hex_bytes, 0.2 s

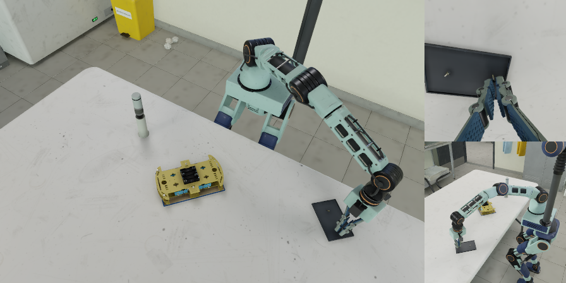R 480 1033 474, -14 98 -10, 60 0 -80, 6. Base. Camera 1830, 3 77 63, 100 -3 0

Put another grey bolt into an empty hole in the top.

79874A7648667E5866FFF800800800
